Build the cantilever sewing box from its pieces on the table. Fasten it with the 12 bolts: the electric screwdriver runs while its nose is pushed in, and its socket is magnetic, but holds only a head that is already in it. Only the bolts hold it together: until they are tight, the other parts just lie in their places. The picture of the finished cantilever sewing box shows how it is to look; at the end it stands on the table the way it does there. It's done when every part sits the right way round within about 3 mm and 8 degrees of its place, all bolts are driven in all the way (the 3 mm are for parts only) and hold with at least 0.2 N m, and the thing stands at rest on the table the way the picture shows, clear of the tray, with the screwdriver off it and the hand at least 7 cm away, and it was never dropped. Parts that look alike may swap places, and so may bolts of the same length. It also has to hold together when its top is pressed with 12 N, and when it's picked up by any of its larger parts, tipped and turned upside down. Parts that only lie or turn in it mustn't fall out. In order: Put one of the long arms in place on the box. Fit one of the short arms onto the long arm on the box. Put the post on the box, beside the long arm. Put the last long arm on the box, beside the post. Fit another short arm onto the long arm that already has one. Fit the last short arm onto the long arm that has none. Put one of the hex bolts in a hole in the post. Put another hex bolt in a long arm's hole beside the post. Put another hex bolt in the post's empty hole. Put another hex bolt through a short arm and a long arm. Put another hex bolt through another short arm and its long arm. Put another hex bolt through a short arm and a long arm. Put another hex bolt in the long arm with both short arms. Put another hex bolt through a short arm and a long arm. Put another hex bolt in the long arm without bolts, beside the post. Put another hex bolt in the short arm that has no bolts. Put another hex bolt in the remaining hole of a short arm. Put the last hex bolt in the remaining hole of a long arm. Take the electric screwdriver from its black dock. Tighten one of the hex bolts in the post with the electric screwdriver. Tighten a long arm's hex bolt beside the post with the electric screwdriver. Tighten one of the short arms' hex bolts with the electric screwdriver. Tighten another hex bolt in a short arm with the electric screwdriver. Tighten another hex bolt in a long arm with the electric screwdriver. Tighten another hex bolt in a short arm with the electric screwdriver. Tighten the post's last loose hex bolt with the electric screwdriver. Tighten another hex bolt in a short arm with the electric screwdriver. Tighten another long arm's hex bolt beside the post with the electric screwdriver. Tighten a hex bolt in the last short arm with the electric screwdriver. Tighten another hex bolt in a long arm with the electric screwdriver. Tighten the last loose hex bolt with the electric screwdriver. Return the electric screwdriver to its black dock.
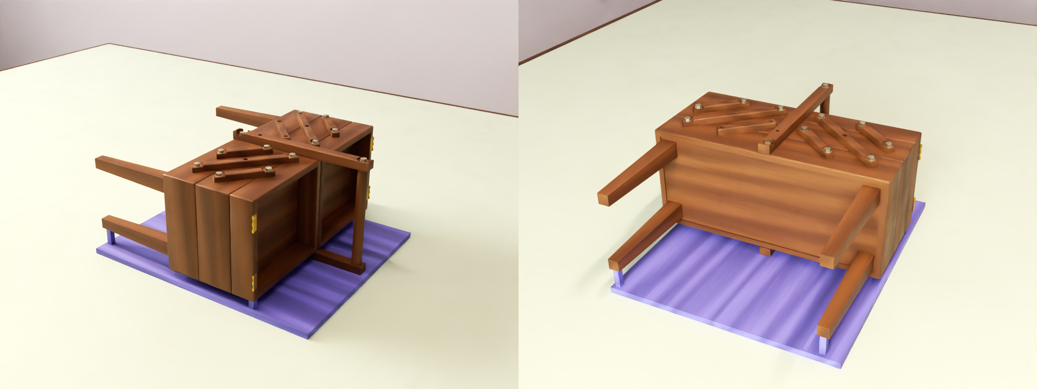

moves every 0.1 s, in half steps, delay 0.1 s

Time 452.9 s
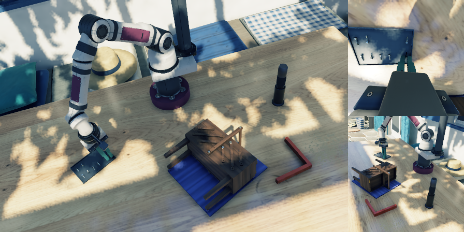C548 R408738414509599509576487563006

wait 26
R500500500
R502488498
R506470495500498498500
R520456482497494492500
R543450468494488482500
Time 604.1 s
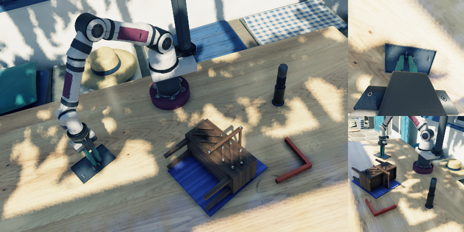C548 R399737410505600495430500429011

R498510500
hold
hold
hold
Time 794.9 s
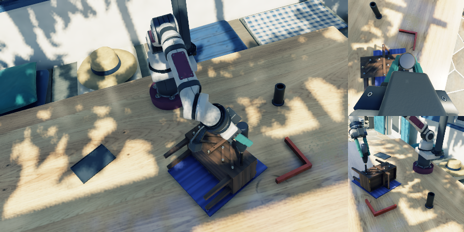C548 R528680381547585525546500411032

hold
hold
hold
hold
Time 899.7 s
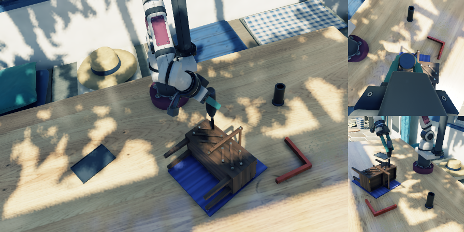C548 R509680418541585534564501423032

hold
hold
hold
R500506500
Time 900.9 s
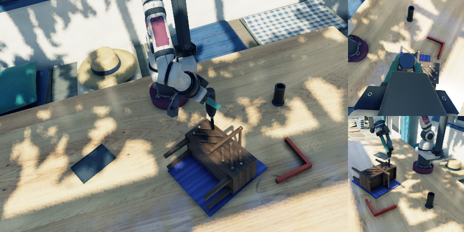C548 R509681418541584534563501423032

R500506500
hold
hold
hold
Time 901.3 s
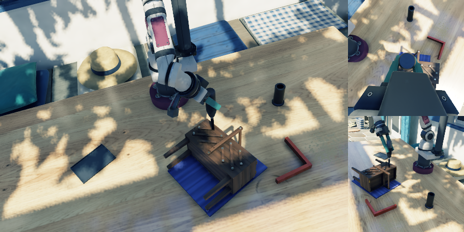C548 R509681418541584535564501423032

hold
R500506500
hold
hold
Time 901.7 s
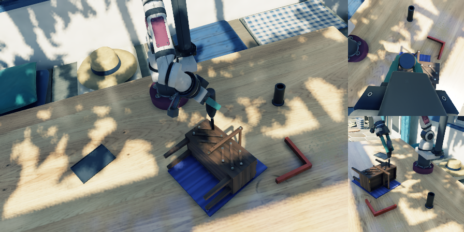C548 R509681417541584535564501423032

hold
hold
hold
hold
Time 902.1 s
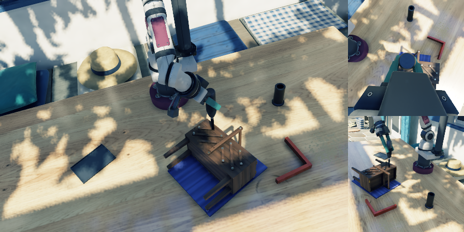C548 R509681417541584535564501423032

R500506500
hold
hold
hold
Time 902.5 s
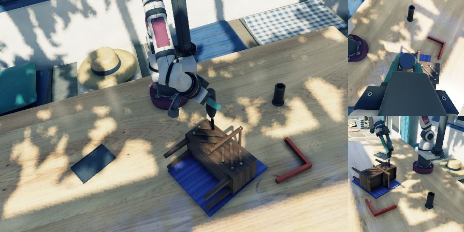C548 R509681417541584535564501423032

hold
hold
R500506502
hold
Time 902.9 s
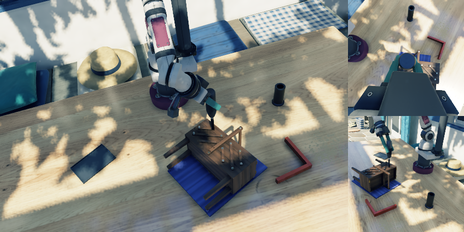C548 R509681417541584535564501423032

R500506500
hold
hold
hold
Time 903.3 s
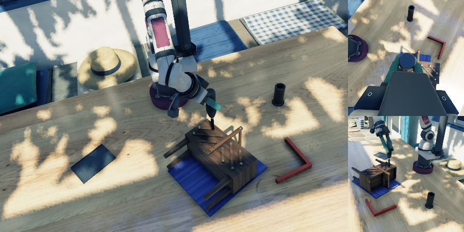C548 R509681417541584535564501423032

hold
hold
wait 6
R500504500498498500500
R500502500498494500500
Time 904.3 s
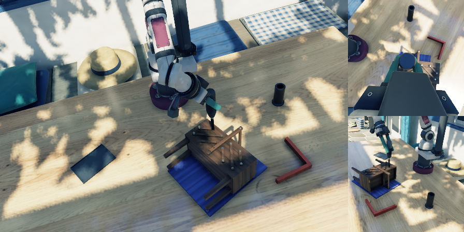C548 R509681417541584535564501423032

R500498500500494500500
R500496500
R500492500
R500490500
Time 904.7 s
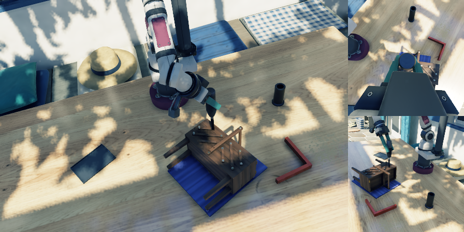C548 R509681417540584536566501425032

R500488500
hold
hold
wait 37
R494490497500502500500
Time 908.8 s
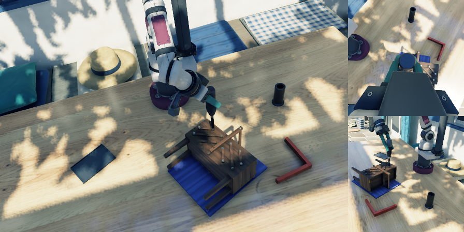C548 R509679418540584536566501425032

R483478493500510500500
R463476489500524500500
R440488485498538500500
R436498484500540502500
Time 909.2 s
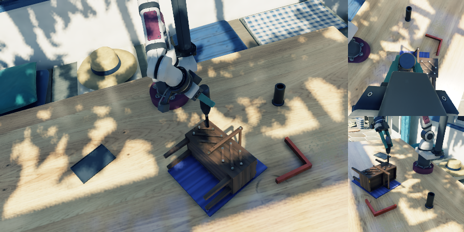C548 R503675416544584530556500417032

R449502487500534502500
R467506493500522502500
R484512495500510502500
R494512499
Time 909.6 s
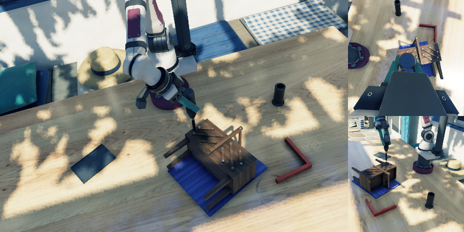C548 R494677414549585520537500407032

hold
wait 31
R500500500
R500504500
R498506500
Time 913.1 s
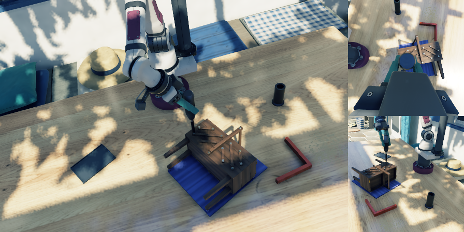C548 R494678413549585520536501407032

R498504500
hold
hold
hold
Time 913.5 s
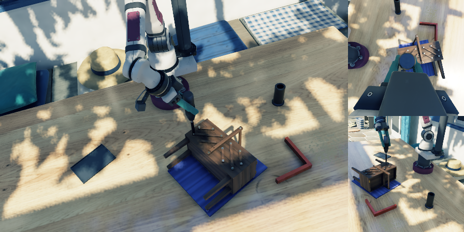C548 R493679413549585520536500407032

hold
R500506500
R500512500
R500514500
hold
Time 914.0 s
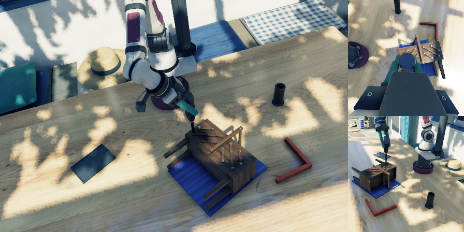C548 R493680413549585520536500407031

hold
hold
hold
hold
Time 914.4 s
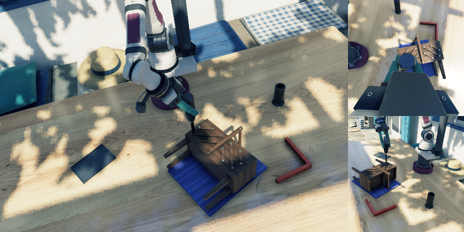C548 R493680413549585520536501407032

hold
hold
hold
hold
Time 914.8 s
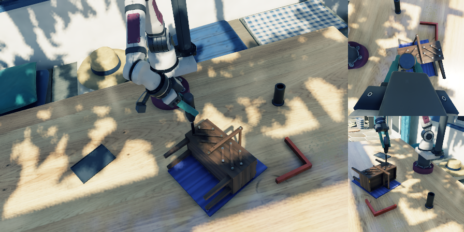C548 R493680413549585520536501407032

hold
hold
hold
hold
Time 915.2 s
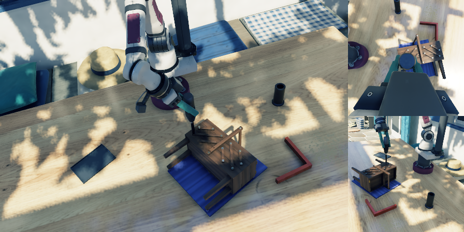C548 R493680413549585520536501407032

hold
hold
hold
hold
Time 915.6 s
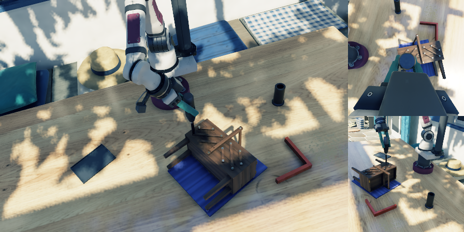C548 R493680413549585520536501407032

hold
hold
hold
hold
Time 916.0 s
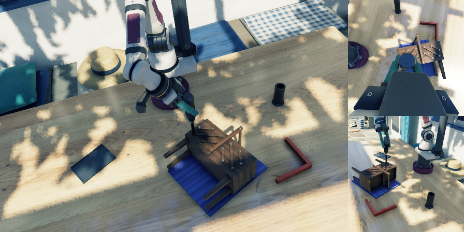C548 R493680413549585520536501407032

hold
R500504500
hold
hold
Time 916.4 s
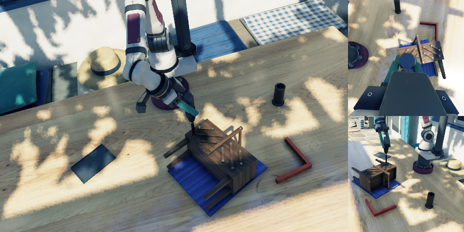C548 R493680413549585520536501407032

hold
R500504500
hold
hold
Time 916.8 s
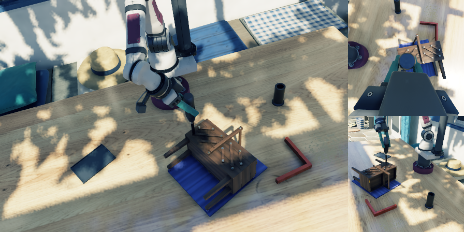C548 R493680413549585520536501407032

hold
R498504500
hold
R500506500
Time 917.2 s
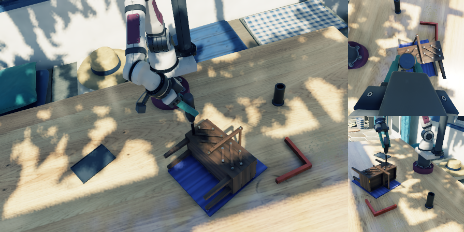C548 R493681413550584520536500407032

hold
hold
hold
hold
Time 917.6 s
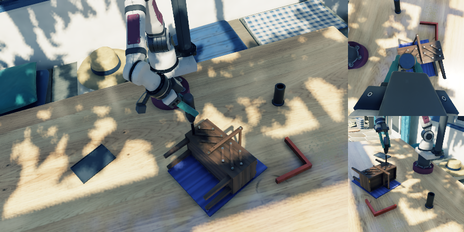C548 R493681413550585520536500407032

hold
R500506500
hold
hold
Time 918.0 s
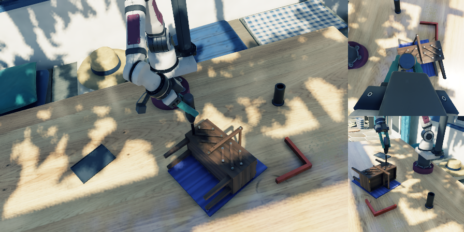C548 R493681413550585520536500407032

hold
hold
R500506500
hold
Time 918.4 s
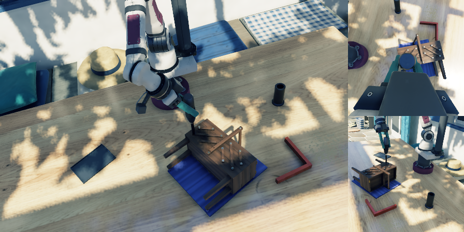C548 R493681413549585520536501407032

hold
hold
hold
hold
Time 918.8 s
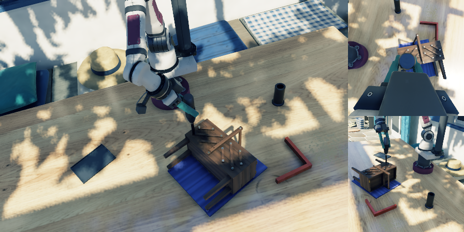C548 R493681413549585520536501407032

hold
hold
hold
hold
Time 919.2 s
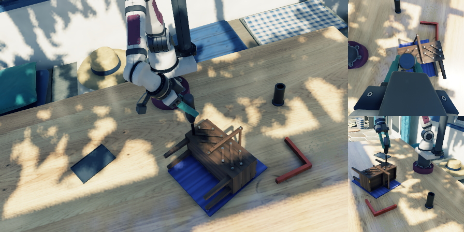C548 R493681413549585520536501407032

hold
hold
R500506500
hold
hold
hold
R500506500
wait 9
R500504502500498500500
R500500502500494500500
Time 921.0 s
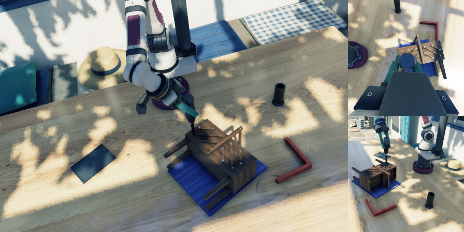C548 R493681413549585520537500407032

R500496502500494502500
R500496502
R498494502
R498488500500500500500
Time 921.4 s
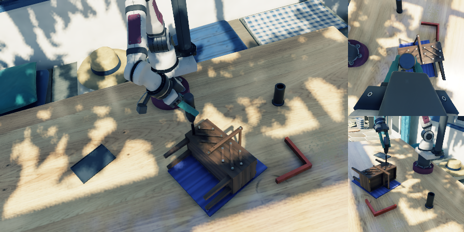C548 R493681414548585521539500408032

R500488500
hold
hold
hold
hold
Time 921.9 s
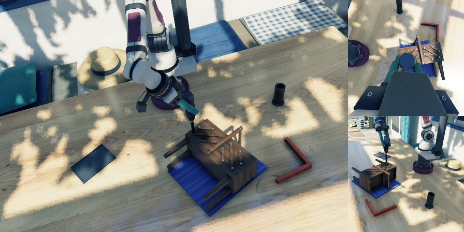C548 R493679414548585521539500408032

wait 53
R500496502
R507488507
R516480517
R522484524
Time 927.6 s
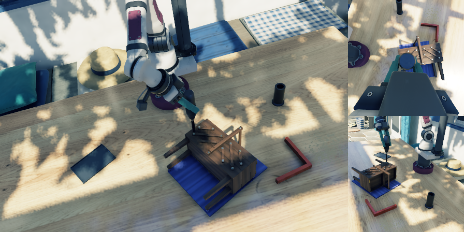C548 R495677415548585521539500408032

R524494526
R516504519
R507508509
hold
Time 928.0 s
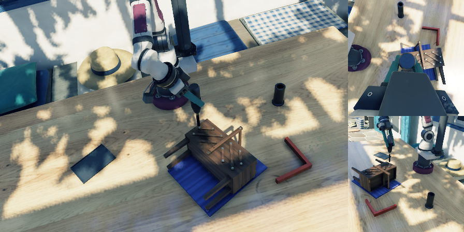C548 R498677419548585521539500408032

hold
hold
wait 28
R498502500
R498504500
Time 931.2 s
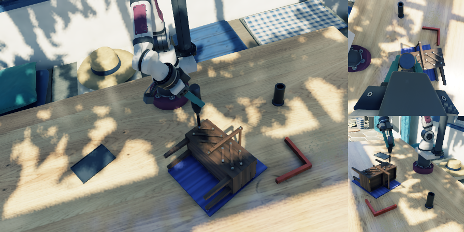C548 R498678419548585521539500408032

R500506500
R500504500
R500508500
R500514500
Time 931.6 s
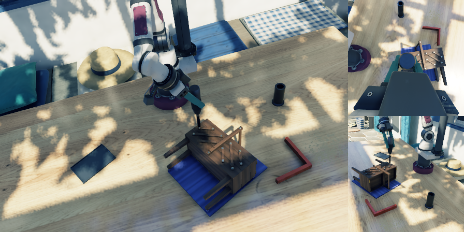C548 R498679419549585521539500408032

R500514500
hold
hold
hold
